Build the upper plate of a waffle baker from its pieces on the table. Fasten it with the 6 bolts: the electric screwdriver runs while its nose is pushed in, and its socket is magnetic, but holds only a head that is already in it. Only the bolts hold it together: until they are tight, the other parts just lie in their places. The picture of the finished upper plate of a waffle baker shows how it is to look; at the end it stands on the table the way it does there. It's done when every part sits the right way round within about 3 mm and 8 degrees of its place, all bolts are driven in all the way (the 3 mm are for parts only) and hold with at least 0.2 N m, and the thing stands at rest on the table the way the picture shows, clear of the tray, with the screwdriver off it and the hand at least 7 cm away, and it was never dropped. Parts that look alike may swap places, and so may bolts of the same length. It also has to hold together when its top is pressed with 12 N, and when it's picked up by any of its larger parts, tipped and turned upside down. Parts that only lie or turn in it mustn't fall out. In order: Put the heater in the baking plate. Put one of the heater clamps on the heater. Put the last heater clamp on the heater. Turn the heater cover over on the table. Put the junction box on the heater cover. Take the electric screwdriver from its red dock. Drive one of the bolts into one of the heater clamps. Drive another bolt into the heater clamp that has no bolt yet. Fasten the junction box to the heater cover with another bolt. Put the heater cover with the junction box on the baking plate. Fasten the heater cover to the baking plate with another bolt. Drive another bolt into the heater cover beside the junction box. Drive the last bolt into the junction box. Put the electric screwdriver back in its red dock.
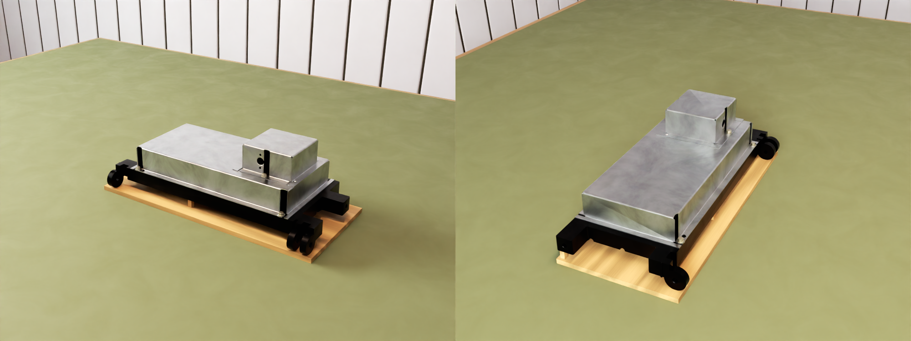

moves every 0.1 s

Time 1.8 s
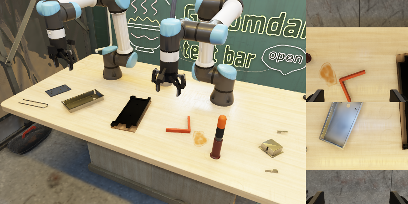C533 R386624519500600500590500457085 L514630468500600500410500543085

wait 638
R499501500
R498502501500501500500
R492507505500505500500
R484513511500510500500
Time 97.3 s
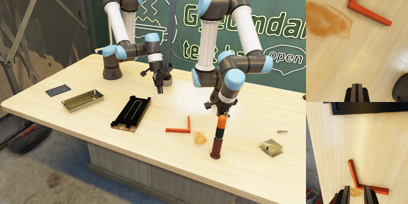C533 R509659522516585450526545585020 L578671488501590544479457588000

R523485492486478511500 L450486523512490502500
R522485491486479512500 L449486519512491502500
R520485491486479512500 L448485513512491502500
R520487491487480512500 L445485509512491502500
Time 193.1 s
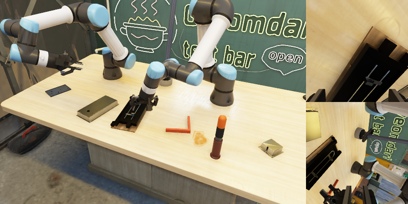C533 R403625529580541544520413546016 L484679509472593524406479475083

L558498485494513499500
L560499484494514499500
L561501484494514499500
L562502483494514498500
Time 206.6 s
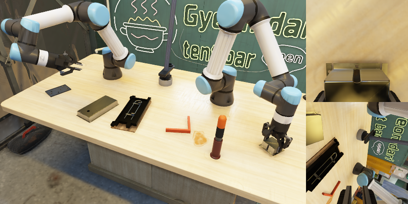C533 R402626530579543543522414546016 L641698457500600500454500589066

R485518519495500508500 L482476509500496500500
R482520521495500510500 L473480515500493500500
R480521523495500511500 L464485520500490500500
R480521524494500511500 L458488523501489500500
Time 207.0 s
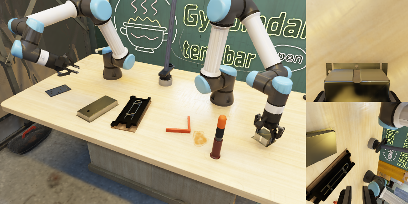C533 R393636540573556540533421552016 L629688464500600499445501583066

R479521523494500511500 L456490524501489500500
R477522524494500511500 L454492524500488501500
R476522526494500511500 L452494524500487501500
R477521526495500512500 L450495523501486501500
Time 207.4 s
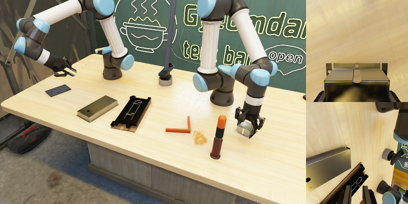C533 R384645550564569534544431558016 L609684474500600499430501572066

R478522526495499512500 L446495523501486500500
R479522526494499511500 L444495523501486501500
R479521526494500511500 L444495523500486501500
R479520525495500512500 L444495521500486501500
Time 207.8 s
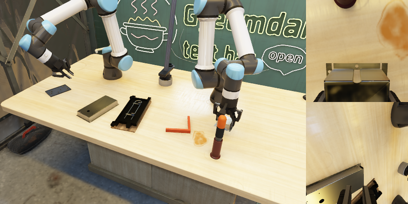C533 R374655562552580528553443563016 L585682484501600500416501555066

R478520524495500512500 L444496519500486501500
R477520524494500511500 L444496517500486501500
R477521524494500511500 L445497516500486502500
R478521523495500511500 L447498515501487502500
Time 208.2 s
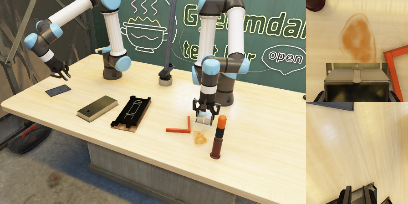C533 R365664572540589521561457566016 L561680492501600499407502536066

R479522523495500511500 L447499515501487501500
R479522523494499511500 L448499515500487501500
R479522523494499512500 L448499516500488502500
R478522523495500512500 L450498516500488502500
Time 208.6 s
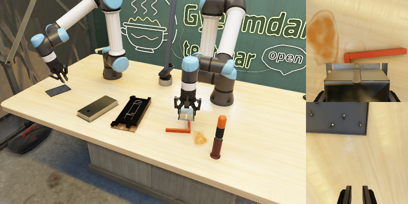C533 R355674583525596513567473569016 L539680500501600500401501517066

R477521523495500511500 L452498514500488501500
R476522524495500511500 L451499513500488501500
R476523525495500511500 L450500513501488501500
R479521523495500510500 L448500514501487501500
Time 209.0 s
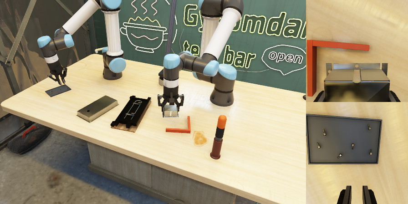C533 R345683593511599506570488571016 L518679506502600500400502498066

R482519520495500509500 L444499515500487501500
R487517514496500507500 L443499513500487502500
R492515509498500505500 L444501509500487502500
R495510506499500503500 L444502508500487501500
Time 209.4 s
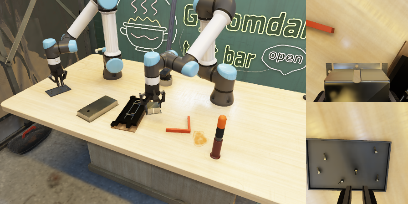C533 R340690599502600501571498571016 L497679511501600500402501480066

R498506503 L444503509500487501500
R499503500500500501500 L442503510500486501500
L440503510500486501500
L438503511500486501500
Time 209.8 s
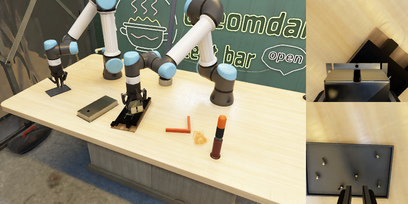C533 R339693600500600500571500571016 L469680516502600500409502458066

L436504511500485502500
L438504509500485502500
L443504507500486501500
L444505505500487501500
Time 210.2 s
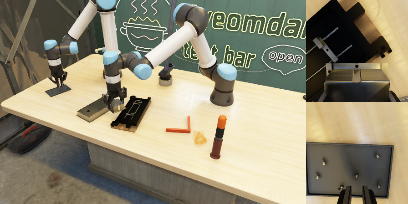C533 R339693600499600500571500571016 L443682521502600500421501439066

L446507502500488501500
L448508500500488501500
L450508499500489501500
L457509499500491501500
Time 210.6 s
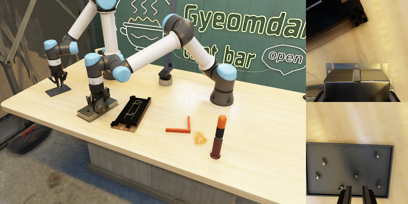C533 R339693600499600500571500571016 L421685522502600500433501426066

L466511500500492501500
L477509501500495501500
L489505501
L496501499500499501500
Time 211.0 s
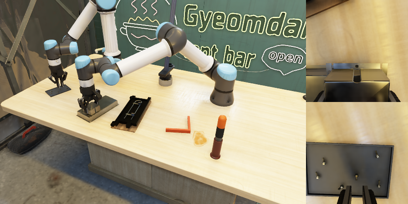C533 R339693600500600500571500571016 L410688522501600500439501421066

hold
L500500499
hold
hold
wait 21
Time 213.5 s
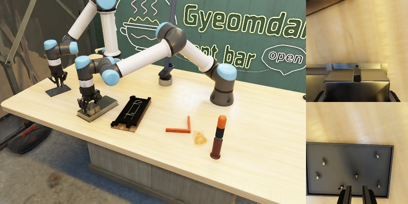C533 R339693600500600500571500571016 L410688522501600501440501420066

L498500502
L496500504
L492502509
L488504513
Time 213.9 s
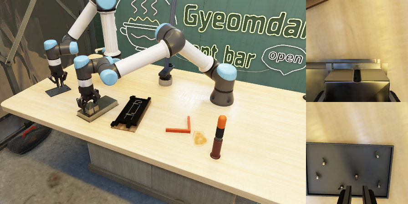C533 R339693600500600500571500571016 L407689525501600501440501420066

L487506513499500501500
L488508511
L492508507
L497507503
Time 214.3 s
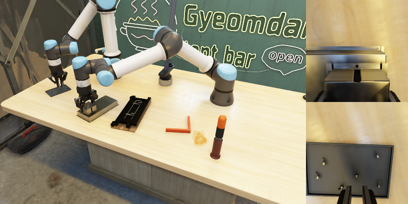C533 R339693600500600500571500571016 L403692529500600500440500420066

L499505501
L500503500
hold
L500501500
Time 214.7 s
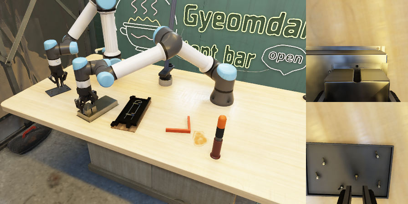C533 R339693600500600500571500571016 L403693529500600500440500420066

hold
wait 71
L500500500501500500516
hold
L500500500
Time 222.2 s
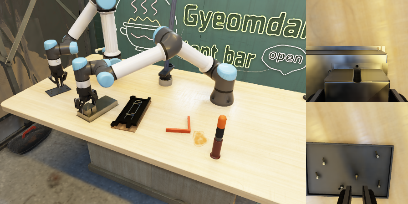C533 R339693600500600500571500571016 L403693529500600500440500420083

hold
hold
hold
L500497500
L501492500
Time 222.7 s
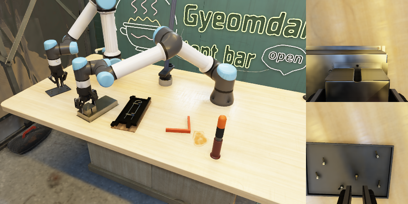C533 R339693600500600500571500571016 L403692529500600500440500420082

L502485499
L505478498
L514475494
L525476488
